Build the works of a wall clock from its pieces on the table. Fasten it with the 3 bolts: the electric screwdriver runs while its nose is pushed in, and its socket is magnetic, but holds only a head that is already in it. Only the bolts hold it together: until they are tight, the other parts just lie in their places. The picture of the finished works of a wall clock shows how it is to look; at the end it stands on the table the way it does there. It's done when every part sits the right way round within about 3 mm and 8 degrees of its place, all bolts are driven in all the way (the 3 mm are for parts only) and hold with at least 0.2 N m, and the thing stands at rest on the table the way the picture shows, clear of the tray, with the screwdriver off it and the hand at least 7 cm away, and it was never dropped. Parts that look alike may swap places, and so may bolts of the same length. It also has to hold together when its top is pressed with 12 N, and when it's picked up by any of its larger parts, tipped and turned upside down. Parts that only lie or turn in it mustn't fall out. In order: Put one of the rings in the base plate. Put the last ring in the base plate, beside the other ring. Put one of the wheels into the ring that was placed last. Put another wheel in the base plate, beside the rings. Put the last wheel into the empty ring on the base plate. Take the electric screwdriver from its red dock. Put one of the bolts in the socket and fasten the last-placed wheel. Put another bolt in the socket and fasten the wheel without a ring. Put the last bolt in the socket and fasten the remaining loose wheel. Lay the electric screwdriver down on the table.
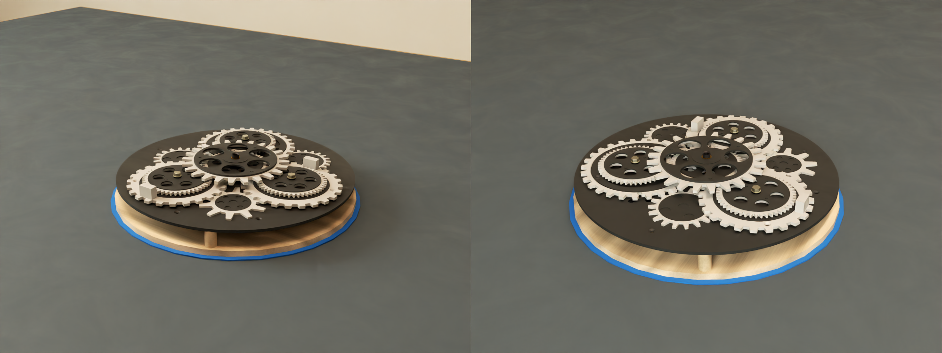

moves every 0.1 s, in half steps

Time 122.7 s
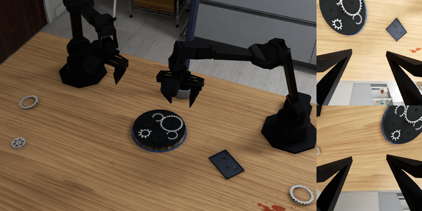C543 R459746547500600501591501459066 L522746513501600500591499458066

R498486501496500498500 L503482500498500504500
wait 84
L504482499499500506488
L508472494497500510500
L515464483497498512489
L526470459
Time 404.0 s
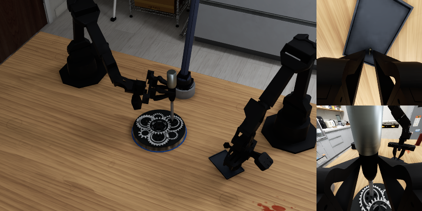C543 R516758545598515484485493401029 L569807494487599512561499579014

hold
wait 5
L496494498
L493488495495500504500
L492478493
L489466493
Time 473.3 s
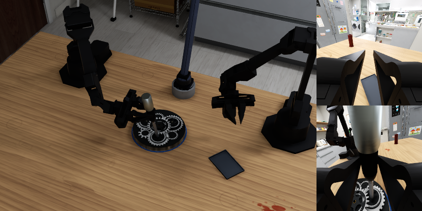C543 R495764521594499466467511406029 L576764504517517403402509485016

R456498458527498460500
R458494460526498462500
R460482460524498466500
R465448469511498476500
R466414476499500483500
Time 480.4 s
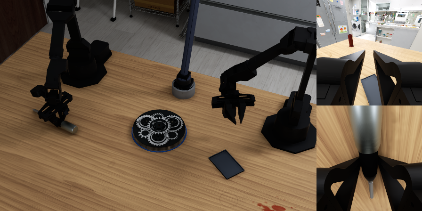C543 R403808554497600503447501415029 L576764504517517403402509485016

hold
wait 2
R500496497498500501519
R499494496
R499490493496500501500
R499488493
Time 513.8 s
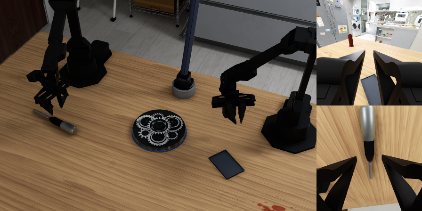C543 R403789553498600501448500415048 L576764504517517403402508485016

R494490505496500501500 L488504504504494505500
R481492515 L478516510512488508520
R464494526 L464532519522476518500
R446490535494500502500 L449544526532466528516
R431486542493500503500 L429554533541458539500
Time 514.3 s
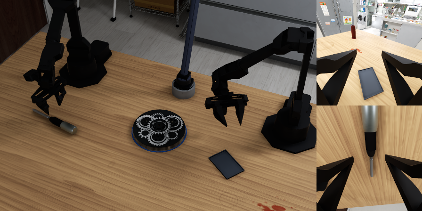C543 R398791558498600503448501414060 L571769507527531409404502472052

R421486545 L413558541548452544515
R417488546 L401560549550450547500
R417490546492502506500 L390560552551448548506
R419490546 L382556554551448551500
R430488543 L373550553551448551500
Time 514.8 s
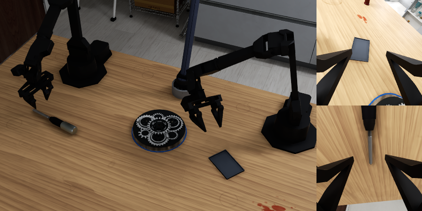C543 R383792567497600502448500414060 L552781516539568438421490440066

R443486535 L368542549548450551500
R459484522 L364534545548452551500
R473484511 L360524540547452549500
R485486504 L355514536547454549500
L353504530547454549500
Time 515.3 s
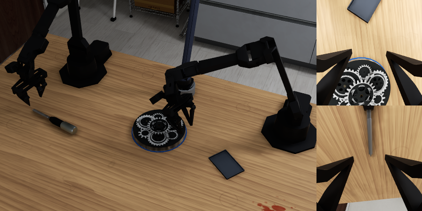C543 R377792571496600502448500415060 L527788526527593476448493415066

L354498522547456549500
L360492517544458549500
L373490511539464543500
L398494507530472535500
L427500505522480524500
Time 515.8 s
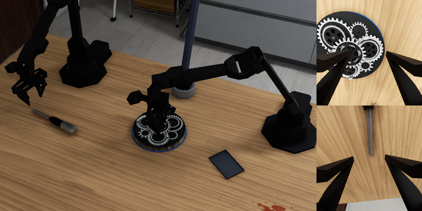C543 R377792571496600502448499415060 L504790529504600506471507405066

L456506502
L478506502506494508500
hold
hold
hold
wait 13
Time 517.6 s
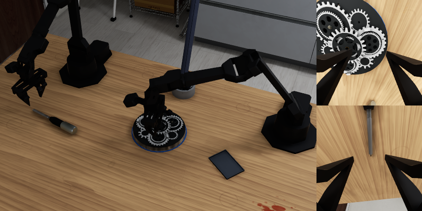C543 R377792572496600502448499415060 L501792530501599510474510404066

hold
hold
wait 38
R496484495494500505505
R503488490495500504500 L499478493499502506500
R509494480498500501500 L506460485499506508500
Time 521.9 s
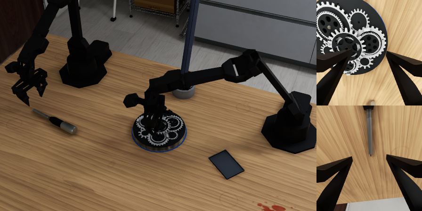C543 R377792571496600501447499415065 L501792530501599510474510404066

R530498463501500502497 L520454464499514511500
R552498446 L534448440497522515500
R578500430504500502500 L549440414497528518500
R597498423504500505500 L567442398495534519500
R604500425504498505500 L584446390494538518500
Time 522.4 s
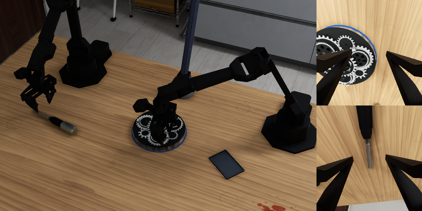C543 R390793561495600504446501416062 L510791517500600510455509411066

R600502436504498505500 L594452394494540518500
R579502452 L599460403492540516500
R555500466501498504500 L601468415492538516500
R531498478500498503500 L586482431493532513500
L565498450494524512500
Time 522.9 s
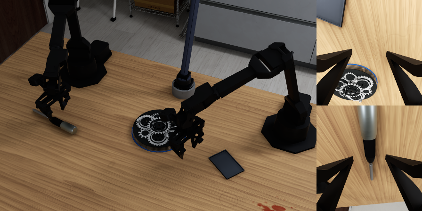C543 R403794554493600506446502416062 L529792500498600509433505426066

L540522470496514508500
L522546483497506502500
L509546493
L503542495
L502530496500500500500
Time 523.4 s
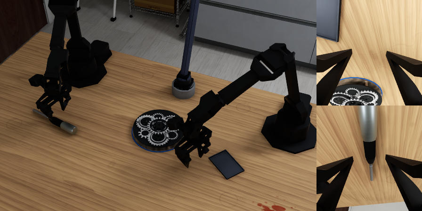C543 R403795554493600506447502415062 L533800498498600508430504429066

hold
hold
hold
hold
hold
hold
hold
hold
hold
hold
hold
hold
hold
hold
hold
hold
hold
L499498498
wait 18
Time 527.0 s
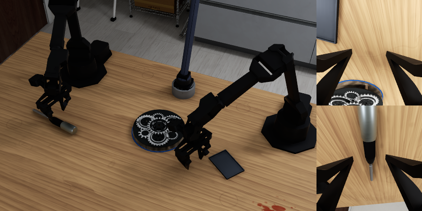C543 R403794554493600506447502415062 L534802497498600508430504429066

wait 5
R499498496
R500508500
R498520501500500500500
R498534501
R497542500
R496544498500502503500
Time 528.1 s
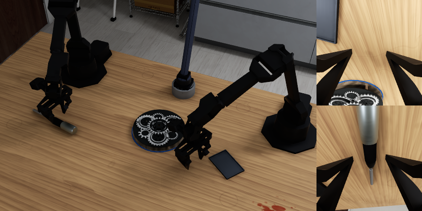C543 R403799554493600507447502415062 L534802497498600508430504429066

R494542499
R494538499
R497532500
R498526501
R499518498
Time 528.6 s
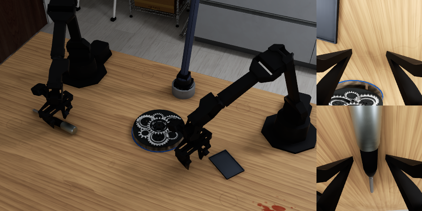C543 R403806554492599507446502416062 L534802497498600508430505429066

R499512498
R498504497497500500500
R497494493496500501500
R498490491494500499500
R498488491
R498488491496500501460
R497488493496500501460
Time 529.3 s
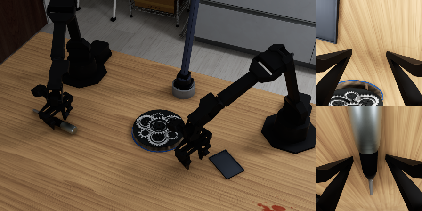C543 R403807554493600506446501416062 L534802497498600508430505429066

R497488493496500501460
R497488493496500501466
hold
hold
hold
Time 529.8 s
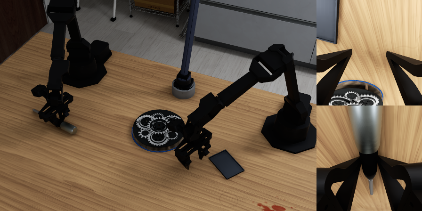C543 R403807554493600506446501416029 L534802497498600508430505429066

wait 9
R498482491493500501500
R497472487
R499460486490500500500
R499446486
R499428483490500500500
R501412482
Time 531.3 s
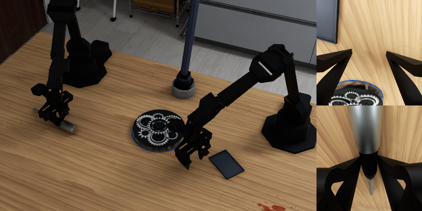C543 R403805554493600507446502416029 L534802497498600508430505429066

R501404482
R502404486
R500414487
R501430489
hold
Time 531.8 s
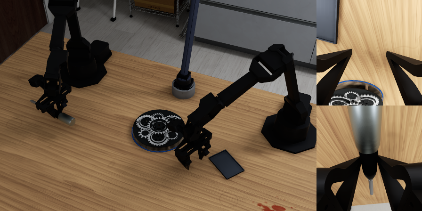C543 R403794554493600507446502416029 L534802497498600508430505429066

R498458488
hold
hold
R500466487490498500500
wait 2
R498466488
hold
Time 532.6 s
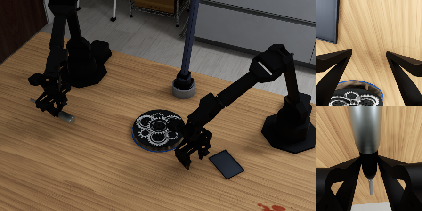C543 R403793554493600507446503416029 L534802497498600508430505429066

R502466493489500496500
R507464499487504490500
R515454506483510475500
R526446513476518460500
R534430511468522447500
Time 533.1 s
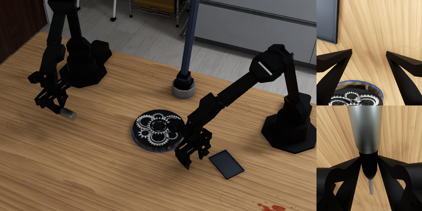C543 R406790555508600503443507418029 L534802497498600508430505429066

R539414504460528437500
R539400494450530435500
R533388487444530437500
R522376480437532440500
R512366473432532447500
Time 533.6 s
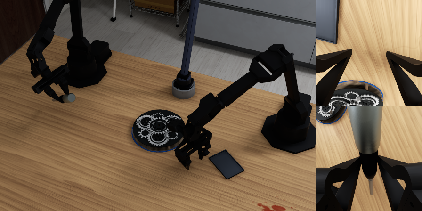C543 R413774555547583470433511427029 L534802497498600508430505429066

R499356473429534452500
R489348473425536457500
R478342479423538464500
R469340487421538468500
R459344497422538476500
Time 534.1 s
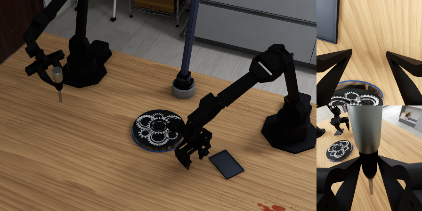C543 R410749550553545428419500441029 L534802497498600508430505429066

R455354505428538481500
R460376511440532486500
R470400514455524492500
R480430511469516497500
hold
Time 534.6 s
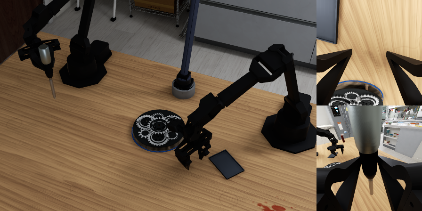C543 R403732551541516410410492457029 L534802497498600508430505429066

R499468506
hold
hold
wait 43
R502476503
R504476492493500501500
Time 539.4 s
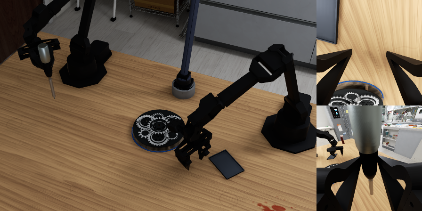C543 R402732551541515410410492458029 L534802497499600508430505429066

R508478478493496501500
R526476456493488501500
R547476437494480499500
R574478420493472498500
R598482411493466498500
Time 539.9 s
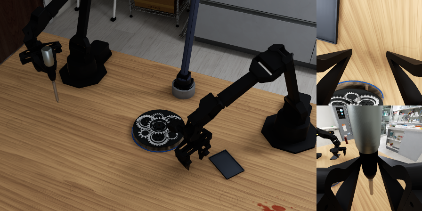C543 R409731543549514414414492450029 L534802497499600508430505429066

R614488412493464498500
R622492418493466498500
R625496429493466498500
R626498440493468498500
R630502448493468498500
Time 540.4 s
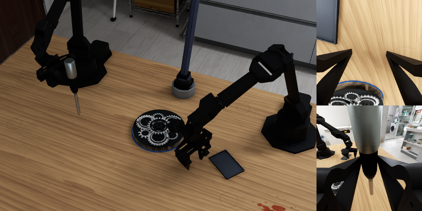C543 R431733529568513428428492431029 L534802497499600508430505429066

R632508454495470497500
R636510458495472497500
R639510466495472497500
R640510473495474497500
R642510482496474498500
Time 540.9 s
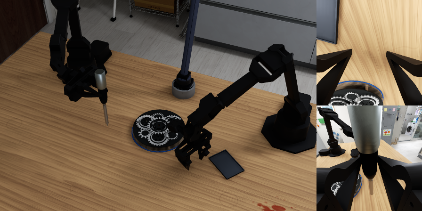C543 R457739521581513442443492418029 L534802497499600508430505429066

R643510490496474498500
R645510499496474498500
R643512506496476498500
R637514511496476498500
R625518515498480497500
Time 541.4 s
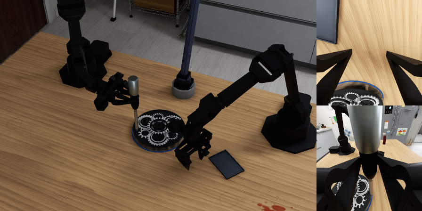C543 R484747521589514457458492409029 L534802497499600508430505429066

R610522519498482497500
R583528518498486497500
R558532515499492498500
R535522508498496497500
R519510505
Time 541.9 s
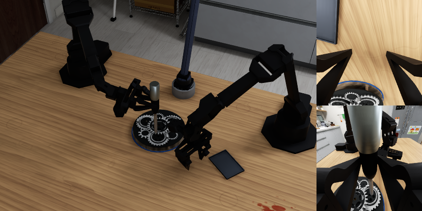C543 R500756525593515467467493406029 L534802497499600508430505429066

R510500503
hold
hold
hold
hold
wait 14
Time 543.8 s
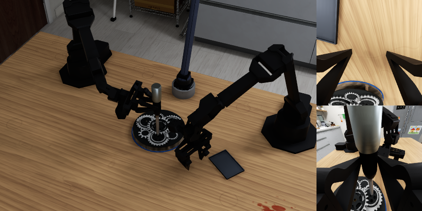C543 R501758525593515467467493406029 L534803497499600508430505429066

hold
hold
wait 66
R502480499
R503482500
R504486502
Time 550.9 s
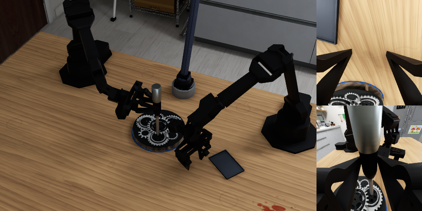C543 R501759525593515467467493406029 L534803497499600508430505429066

R505490503
R505496506
R503496507
R502496506
R500492503
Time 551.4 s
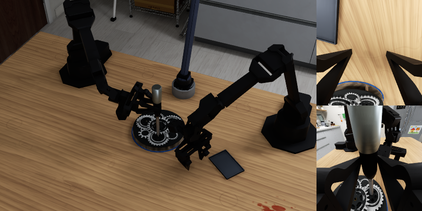C543 R501760526593515466467493406029 L534803497499600508430505429066

R500488500
R502480493
R504474489
R507472489
R507464492
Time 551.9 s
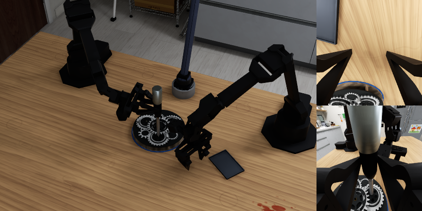C543 R501761526593516467467494406029 L534803497499600508430505429066

R506456495
R503450498
R500450503
R497454505
R495464504
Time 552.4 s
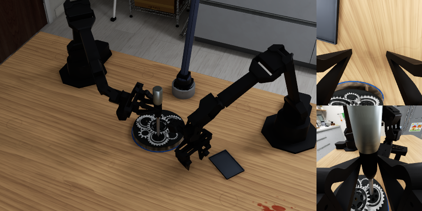C543 R502761526593517467467495406029 L534803497499600508430505429066

R497472502
R500472497
R505466496
R505454496
R504446499
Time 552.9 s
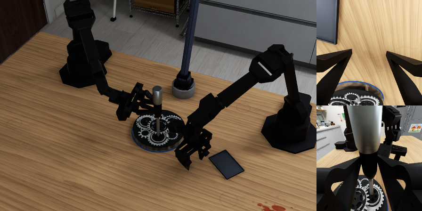C543 R502761526593516467467495406029 L534803497499600508430505429066

R500446503
R497450505
R498454507
R498464507
R495476507492500493500
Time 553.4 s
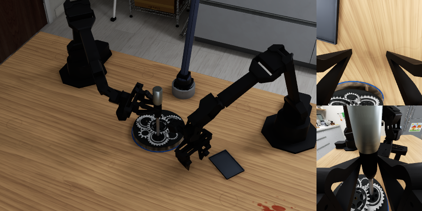C543 R501762526593517467467495406029 L534803497499600508430505429066

R495484507
R494484505
R495484504
hold
hold
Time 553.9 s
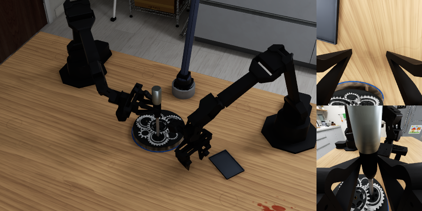C543 R501762527593515467467493406029 L534803497499600508430505429066

hold
hold
hold
hold
hold
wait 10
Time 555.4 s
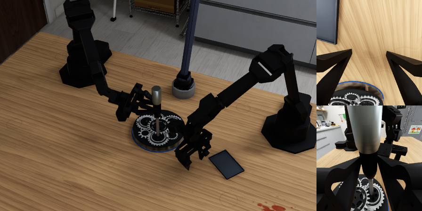C543 R501762527593515467467493406029 L534803497499600508430505429066

hold
hold
hold
hold
hold
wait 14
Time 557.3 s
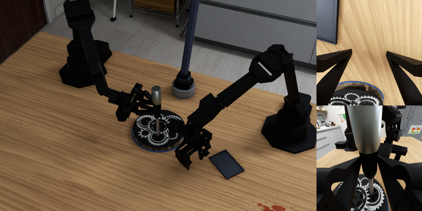C543 R501762527593515467467493406029 L534803497499600508430505429066

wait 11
R500484500
R497486500499500498500
R497490500
R497496500500500500500
R497502500
R498508501501500502500
R498516501502500503500
R498522501504500505500
R501526502
R500532503505500506500
R500536503
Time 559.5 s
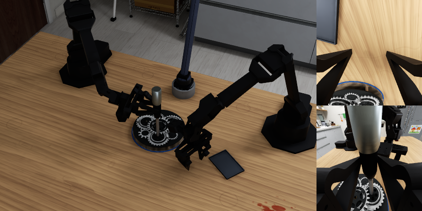C543 R501763526593515467467493406029 L534803497499600508430505429066

R500538503508500507500
R498542504
R498544504509500508500
R498546504
hold
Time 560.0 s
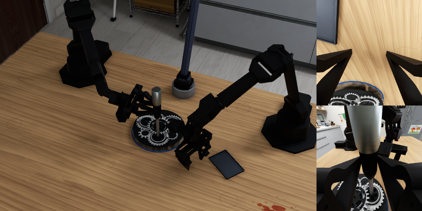C543 R501763526593515466467493406029 L534803497499600508430505429066

hold
R498548504
hold
hold
hold
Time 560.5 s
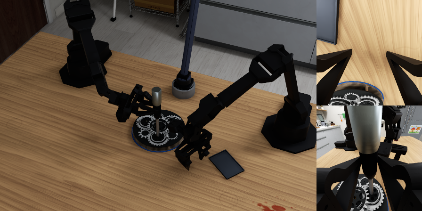C543 R501763526593515466467493406029 L534803497499600508430505429066

R500548503
hold
hold
R498548504
hold
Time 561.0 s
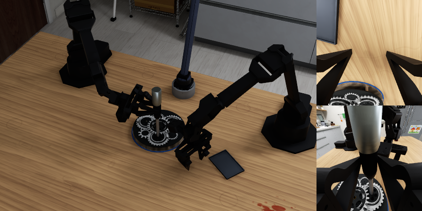C543 R501763526593515466467493406029 L534803497499600508430505429066

R499548506
hold
hold
hold
R499548506511500507500
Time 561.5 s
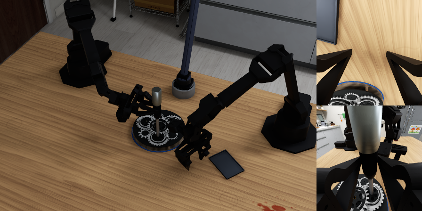C543 R501763526593515466467493406029 L534803497499600508430505429066

hold
hold
hold
R499542506508498507500
hold
